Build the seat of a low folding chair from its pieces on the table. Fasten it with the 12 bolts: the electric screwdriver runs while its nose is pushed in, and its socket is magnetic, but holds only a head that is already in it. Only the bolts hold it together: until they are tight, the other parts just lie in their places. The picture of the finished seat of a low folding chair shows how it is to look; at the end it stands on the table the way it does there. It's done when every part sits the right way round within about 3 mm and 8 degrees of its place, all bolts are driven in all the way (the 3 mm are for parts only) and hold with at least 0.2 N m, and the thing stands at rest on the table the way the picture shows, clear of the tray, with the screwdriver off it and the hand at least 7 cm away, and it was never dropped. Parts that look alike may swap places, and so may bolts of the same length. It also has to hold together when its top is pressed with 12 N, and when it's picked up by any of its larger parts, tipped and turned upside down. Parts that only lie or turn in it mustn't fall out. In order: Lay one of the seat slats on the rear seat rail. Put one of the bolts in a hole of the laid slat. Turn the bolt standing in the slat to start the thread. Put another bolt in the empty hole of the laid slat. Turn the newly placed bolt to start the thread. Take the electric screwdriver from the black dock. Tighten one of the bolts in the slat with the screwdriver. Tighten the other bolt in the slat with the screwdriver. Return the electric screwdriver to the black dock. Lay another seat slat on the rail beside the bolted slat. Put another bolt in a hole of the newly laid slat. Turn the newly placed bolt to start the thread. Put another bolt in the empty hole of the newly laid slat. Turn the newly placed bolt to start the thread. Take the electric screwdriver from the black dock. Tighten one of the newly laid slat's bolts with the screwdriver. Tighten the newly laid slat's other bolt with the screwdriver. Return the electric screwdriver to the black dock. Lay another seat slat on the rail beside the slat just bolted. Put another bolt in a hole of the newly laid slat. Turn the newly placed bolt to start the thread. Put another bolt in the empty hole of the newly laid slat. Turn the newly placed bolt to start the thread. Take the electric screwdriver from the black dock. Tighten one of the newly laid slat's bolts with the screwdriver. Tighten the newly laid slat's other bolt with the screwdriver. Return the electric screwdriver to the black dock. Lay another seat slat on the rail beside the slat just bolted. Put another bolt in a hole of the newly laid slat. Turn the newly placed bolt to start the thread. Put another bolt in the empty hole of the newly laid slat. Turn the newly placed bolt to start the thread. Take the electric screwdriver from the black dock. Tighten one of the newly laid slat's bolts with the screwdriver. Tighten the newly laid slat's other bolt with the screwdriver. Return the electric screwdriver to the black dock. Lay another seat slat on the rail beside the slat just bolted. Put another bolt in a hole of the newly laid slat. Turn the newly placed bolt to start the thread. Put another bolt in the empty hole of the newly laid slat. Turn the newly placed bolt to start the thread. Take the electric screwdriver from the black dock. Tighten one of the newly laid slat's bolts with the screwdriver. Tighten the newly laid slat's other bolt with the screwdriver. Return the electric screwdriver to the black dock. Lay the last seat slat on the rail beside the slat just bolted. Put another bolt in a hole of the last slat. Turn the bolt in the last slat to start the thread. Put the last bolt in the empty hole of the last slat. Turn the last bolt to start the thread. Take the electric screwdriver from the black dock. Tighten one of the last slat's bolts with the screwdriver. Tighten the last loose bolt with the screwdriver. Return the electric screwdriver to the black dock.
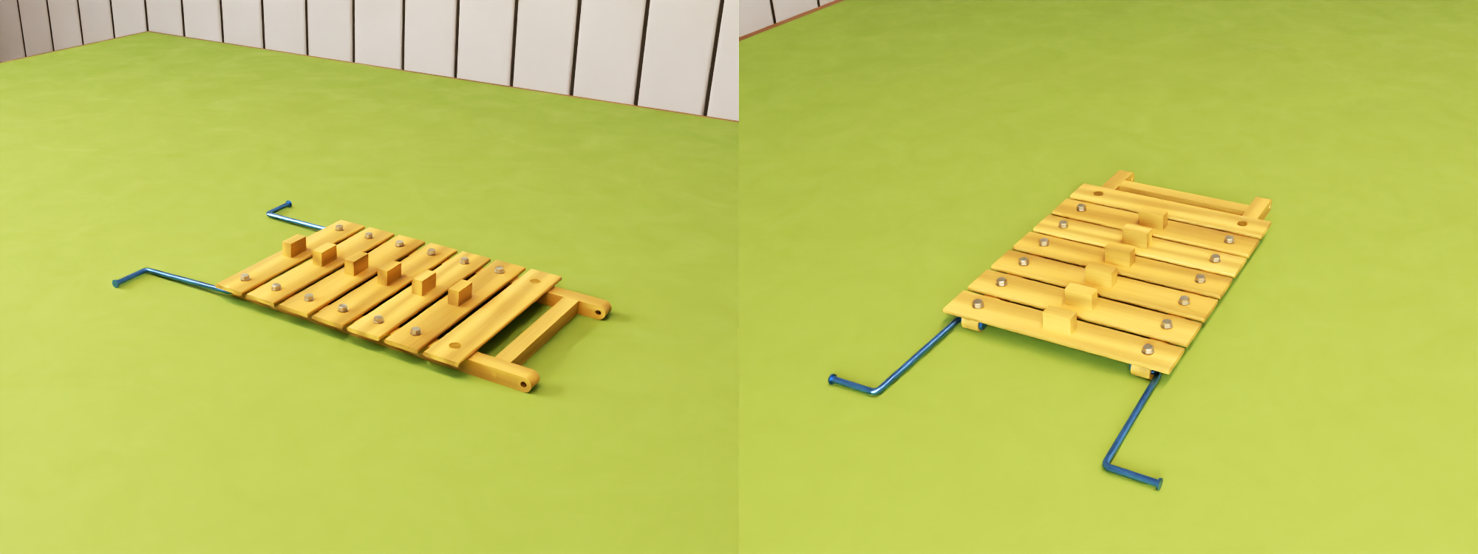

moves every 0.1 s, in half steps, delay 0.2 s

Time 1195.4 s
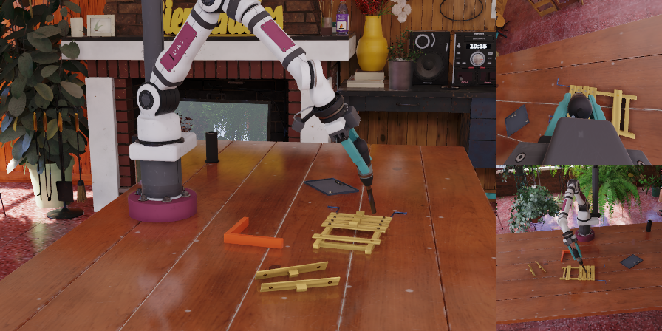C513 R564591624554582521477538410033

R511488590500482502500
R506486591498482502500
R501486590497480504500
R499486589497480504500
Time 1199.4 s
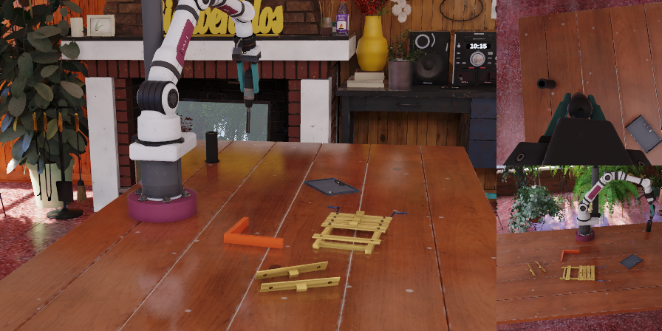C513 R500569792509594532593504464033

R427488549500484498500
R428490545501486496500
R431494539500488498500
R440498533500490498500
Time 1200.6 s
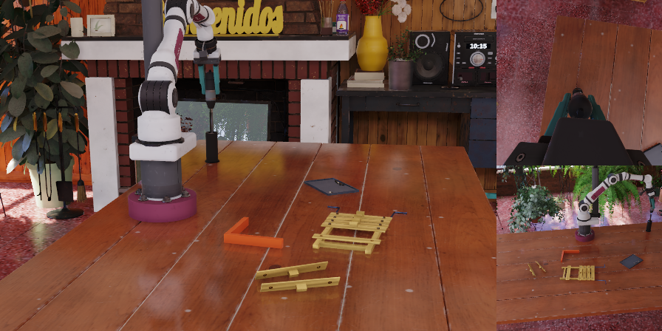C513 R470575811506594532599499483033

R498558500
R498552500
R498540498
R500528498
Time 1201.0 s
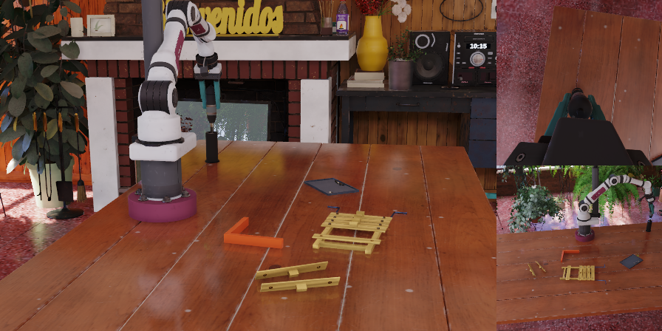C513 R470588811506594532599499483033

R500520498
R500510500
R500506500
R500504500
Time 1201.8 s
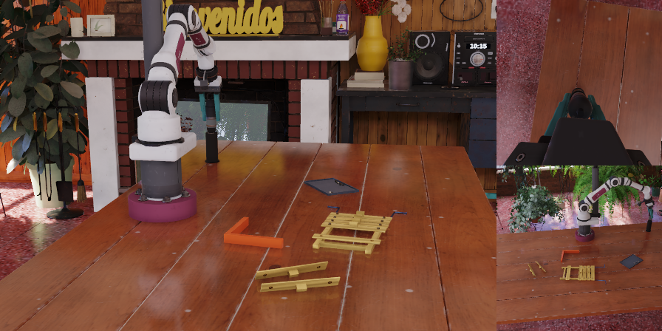C513 R470595811506594532599499483033

hold
hold
R502500500500500500522
hold
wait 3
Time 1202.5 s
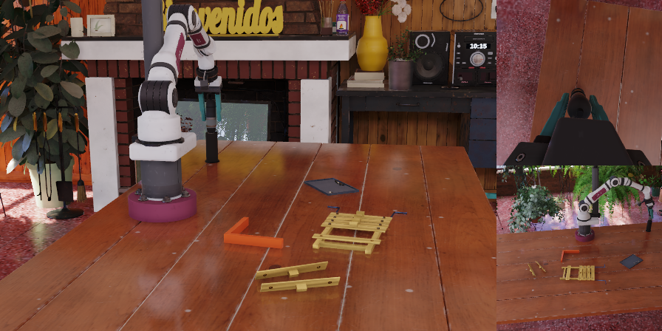C513 R471595811506594532599499483054

hold
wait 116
R500496500
R500488500
R500472498
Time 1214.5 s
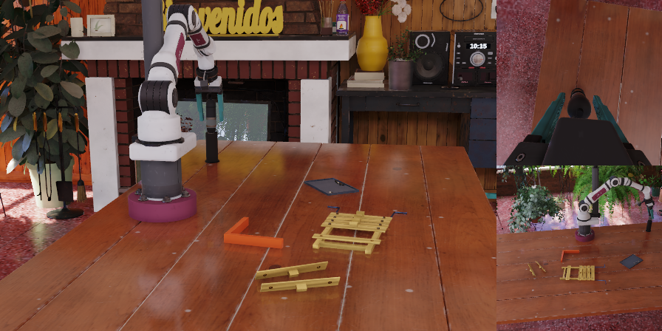C513 R471595811506594532599499483055

R498452498
R498436498
R500418500
R507414497
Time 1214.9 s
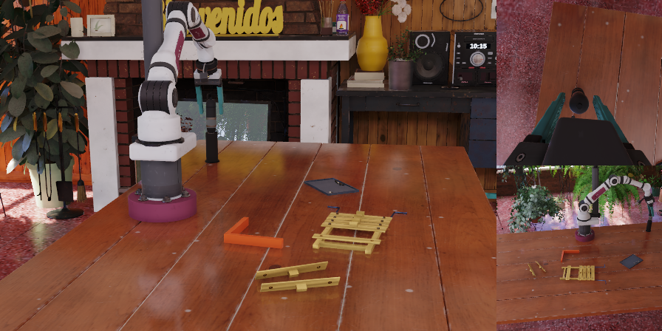C513 R470585810506594533599499483055

R518428489
R532448482498502500500
R548466473498504500500
R565486462498504502500
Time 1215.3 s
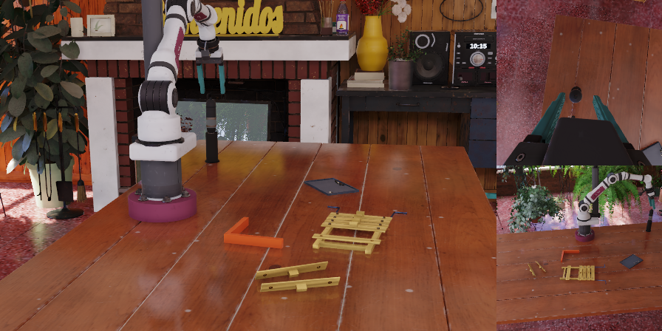C513 R473571809506594532599499483055

R579504450498506502500
R589516442496508499500
R592516437496508499500
R591516430496508501464
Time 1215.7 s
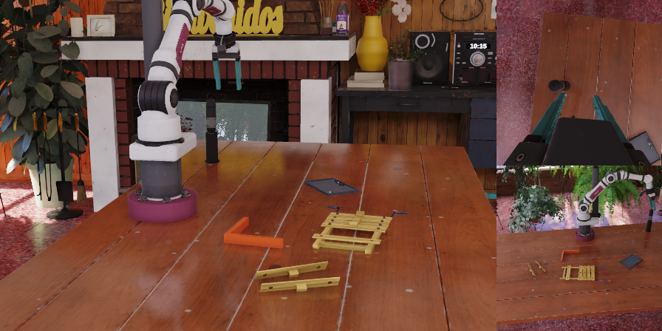C513 R490570798507595531598500478055

R588518424496508501500
R585520421496508499500
R579520420496510499500
R574518417496512501500
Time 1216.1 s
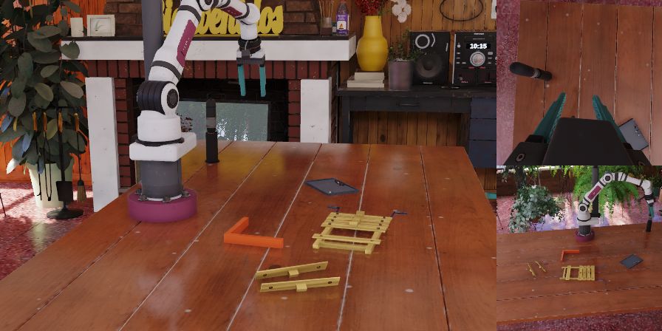C513 R509573783507595529596501473038

R572520414494512501500
R570520412494512501500
R567522409494512499500
R561520406494512499500
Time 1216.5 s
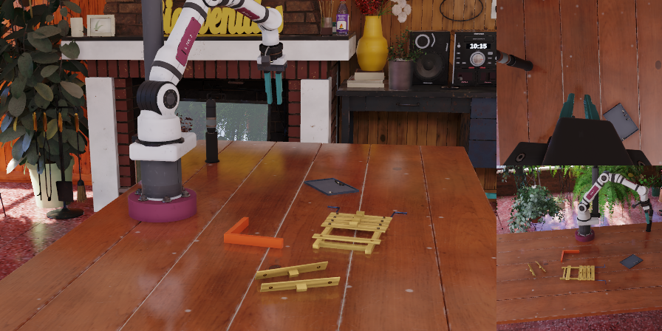C513 R522576767508596526594501466019

R560520404494514501500
R558520403494514501500
R552522400494514501500
R547522397494514501500
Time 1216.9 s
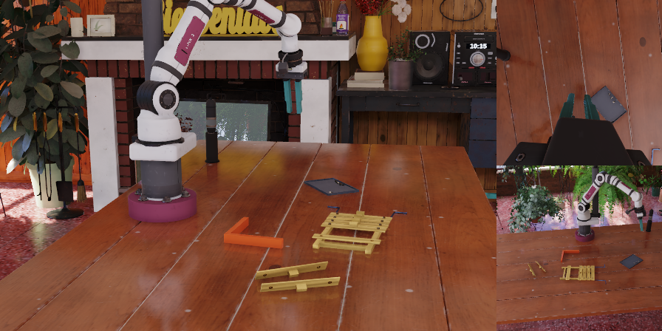C513 R537581744510597523590501456019

R539522394494516501500
R536524391494516501500
R536524391493516503500
R536524391491516502500
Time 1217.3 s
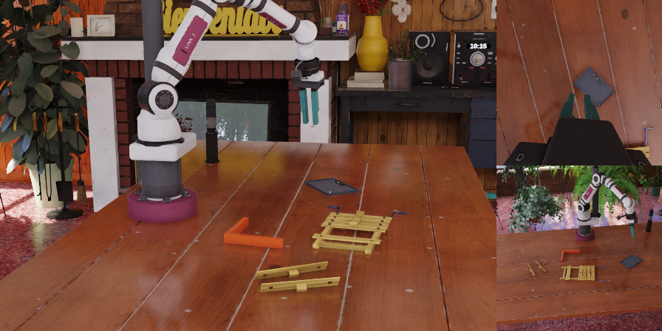C513 R545586722511598519585501447019

R533526392492516500500
R530528392492516500500
R525526393491518502500
R524522391493518503500
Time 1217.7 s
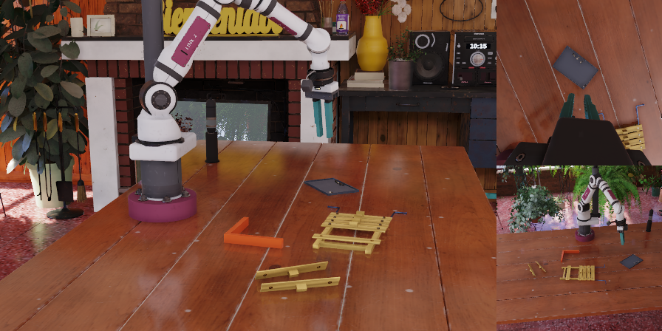C513 R552591699511598514578500438019

R522518388494518501500
R518518387492516500500
R514520387491516502500
R509520383491516502500
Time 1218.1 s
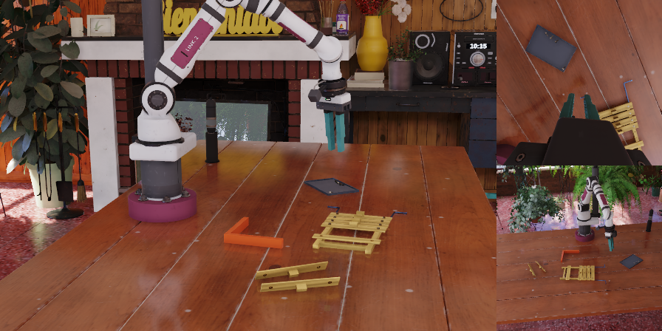C513 R556595676511599509570499428019

R499522380492516500500
R493524380494516501500
R492526384493516503500
R493524389493516503500
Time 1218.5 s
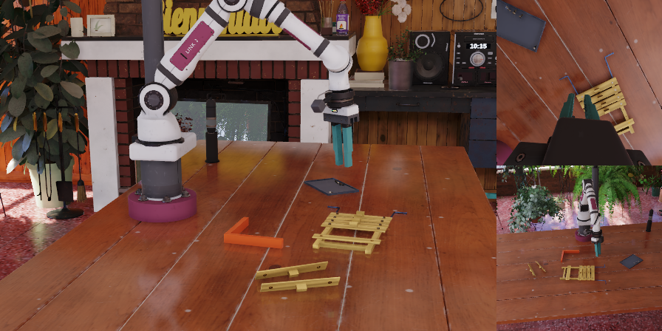C513 R556599651510599505561498421019

R493524389494514501500
R490524388492514500500
R483522391491514502500
R476522393493514503500
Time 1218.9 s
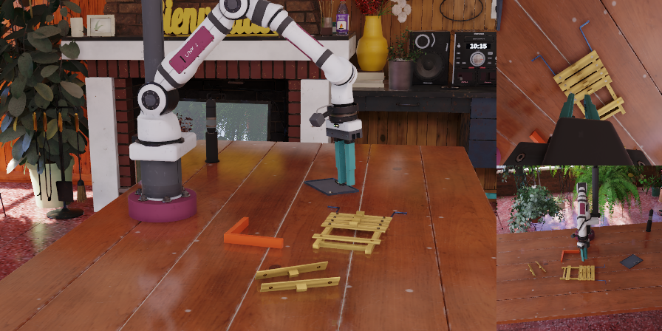C513 R554604627509600501552496415019

R472520393494512501500
R468520392494510501500
R462520391494510501500
R458522392496510501500
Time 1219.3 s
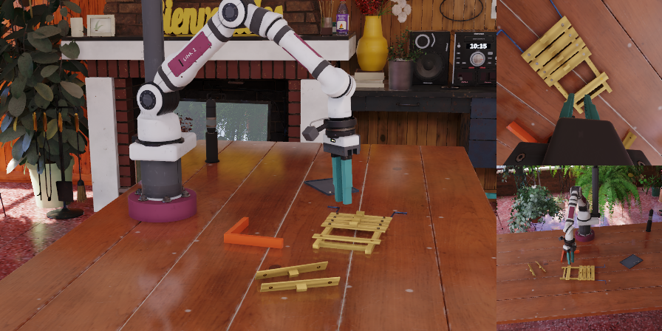C513 R548608605508600497544494411019

R453522395496510501500
R450522400494510501500
R446522404494508501500
R447522408496508501500
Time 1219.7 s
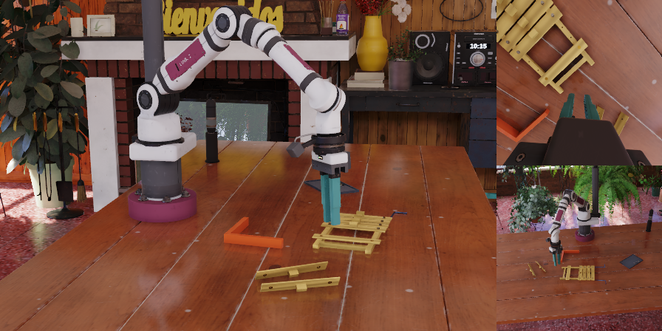C513 R538613583507600495538493408019

R449522419496506501500
R456522434496504501500
R469518453498504502500
R483516472
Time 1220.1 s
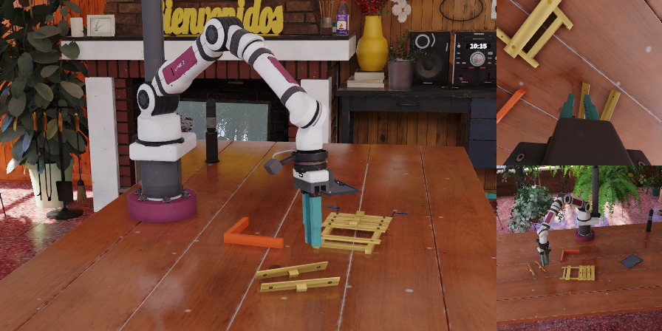C513 R529617567506600493534491406019

R493514486
R499512496
R500508498
hold
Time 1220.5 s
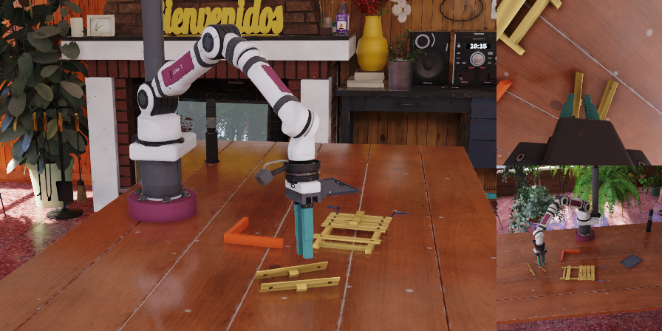C513 R525620562505600492533491406019

R500502500
hold
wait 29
R500504500
R500508500
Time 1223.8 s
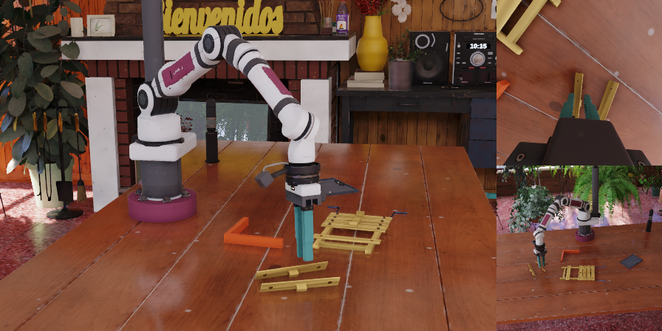C513 R525621562505600492533491406019

R500514500
R502516498
R502516498
R500514498
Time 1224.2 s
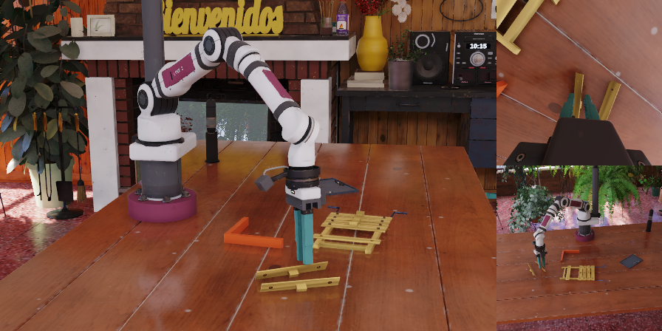C513 R525623562505600492533491406019

R500510498
R500506498498500500500
hold
hold
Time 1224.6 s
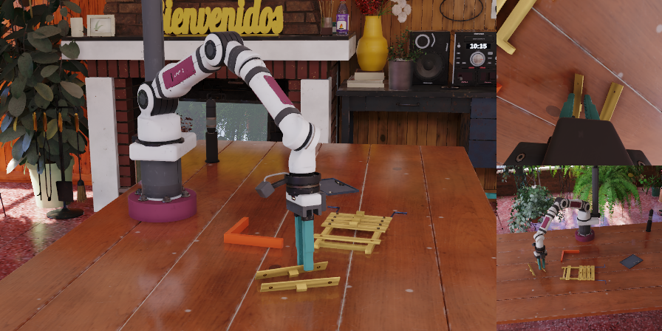C513 R525626562505600492533490406019

hold
R500500500500500500496
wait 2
R500500500500500500496
R500500500500500500496
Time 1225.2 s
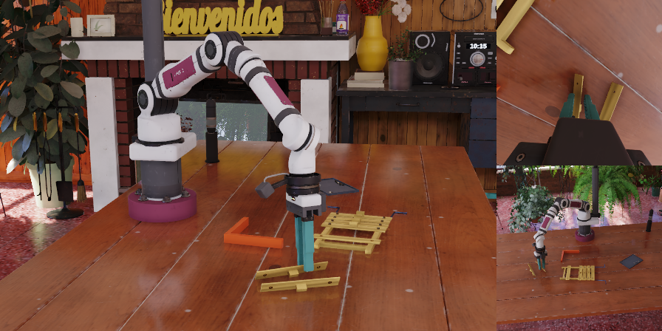C513 R525626562505599491533490406015

R500500500500500500497
R500500500500500500497
hold
R500504500500500500497
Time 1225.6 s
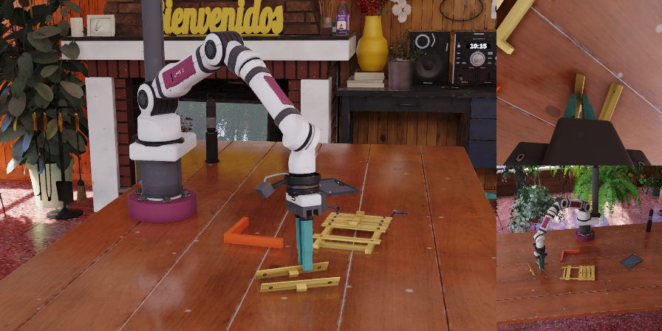C513 R525626562505599491533490406009

hold
hold
hold
hold
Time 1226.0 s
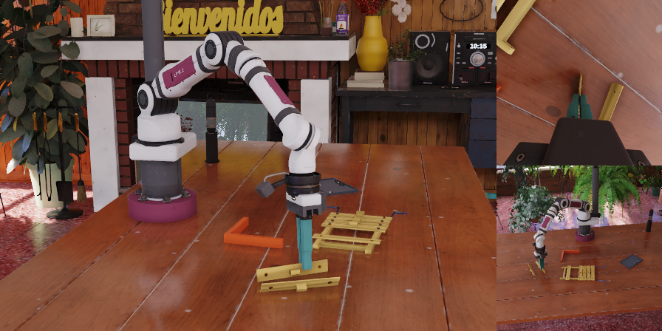C513 R525626562505599492533490406002

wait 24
R500500500
R500496500
R500490498
R500486498
R502478500502506500500
R502472502504516499500
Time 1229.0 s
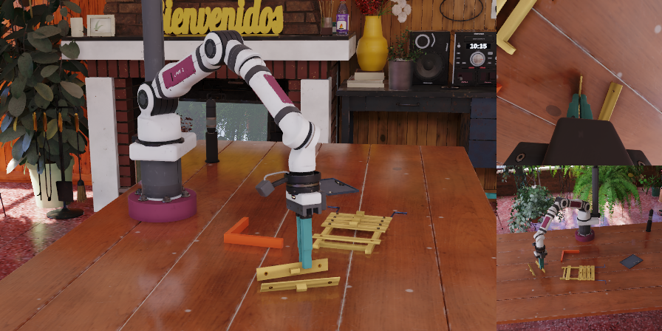C513 R525625562505599491533490406002

R501470506507532497500
R498472510509548498500
R500476512513564496500
R502480511517578497500
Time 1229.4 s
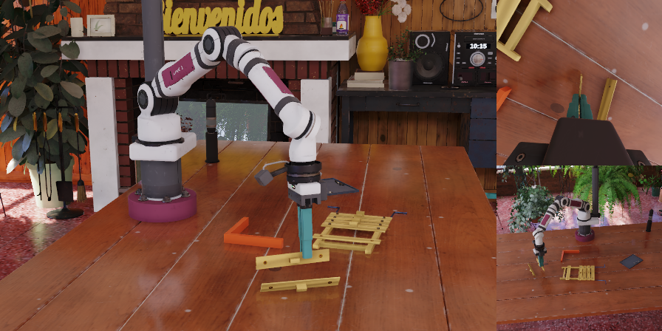C513 R526619562506600493521492402002

R502484511521584498500
R502488513520586500500
R502490513520586502500
R502490513522584502500
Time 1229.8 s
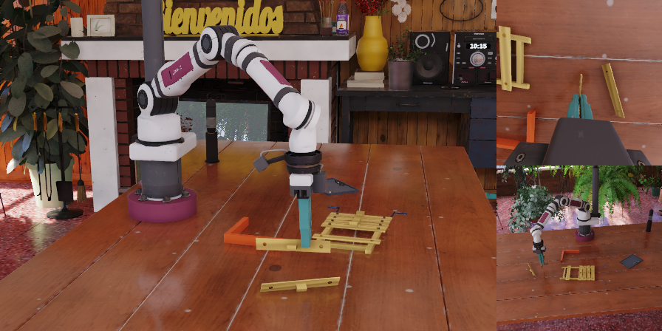C513 R525615566506600503459506409002

R502492513522584504500
R502494511523584507500
R504496509523584507500
R504498509525584509500
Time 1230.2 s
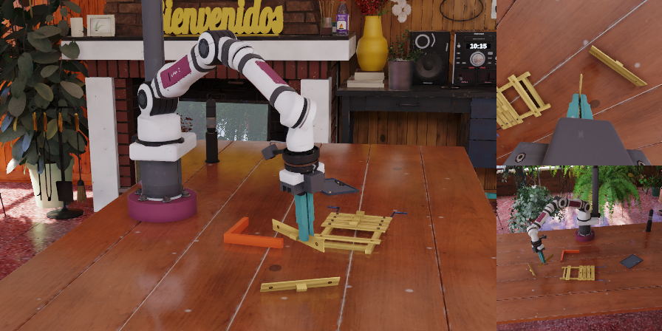C513 R526612569509599514413515452002

R502500509526584511500
R504500509528582512500
R504500509530582514500
R502500509529582516500
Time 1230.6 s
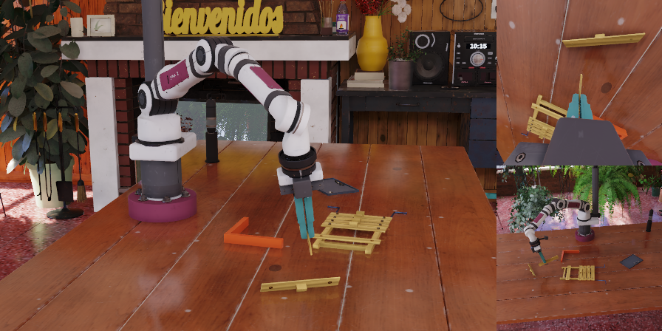C513 R527612572514596525402510515002

R502502509531580518500
R504502511533578519500
R504504511535578519500
R506506509537578521500
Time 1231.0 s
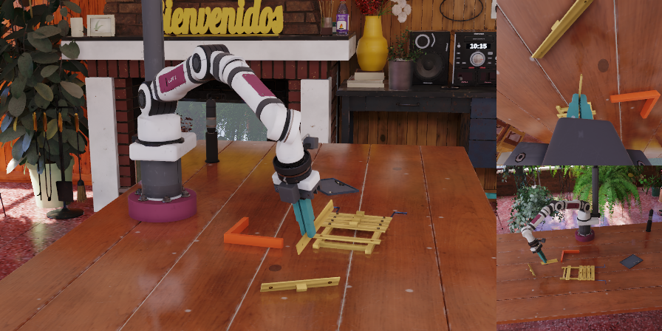C513 R529612574521591536428489568002

R504508509538576522500
R502508509540576524500
R502512511542574525500
R504516511544572525500
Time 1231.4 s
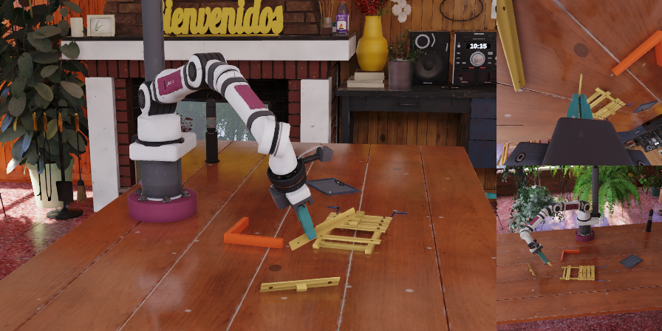C513 R530612575529584545472463588002

R504520509542564525500
R504524509538554522500
R503526507529542516500
R503524505520530512500
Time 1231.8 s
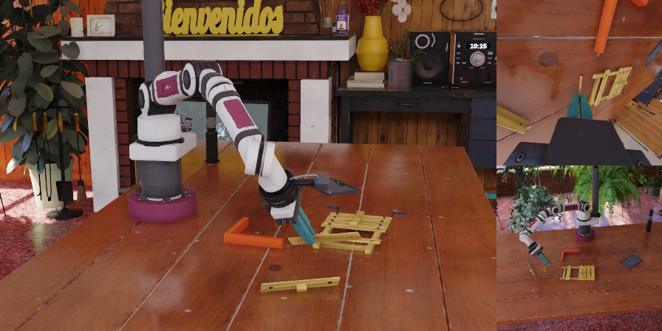C513 R532616576541574553530434569002

R504522503511516506500
R502518502
R502512500
R502506500
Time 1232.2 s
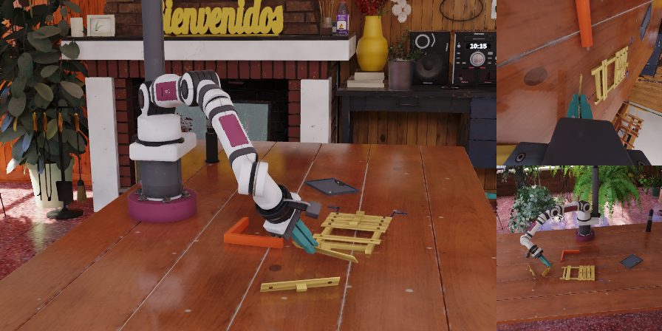C513 R532622577546570555547428552002

hold
R500502500
hold
R500500500
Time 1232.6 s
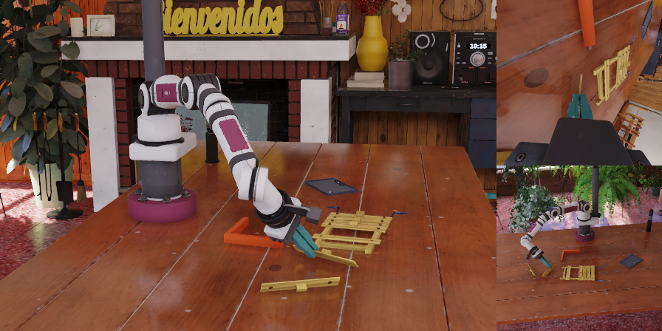C513 R533623577546570555546428552002

hold
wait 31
R500504502497500504500
R502508502495500505500
R502510502493500507500
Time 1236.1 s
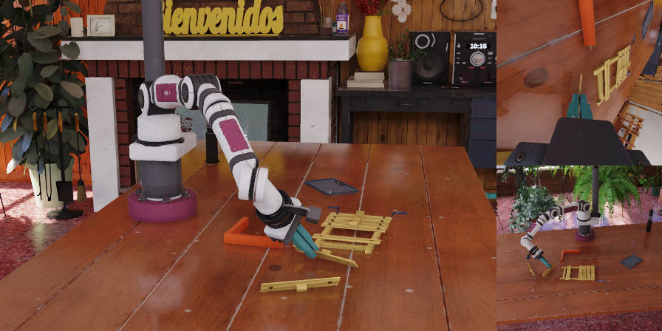C513 R533623577545571554547429553002

R500510502493500507500
R500508500
R500508500500500502507
hold
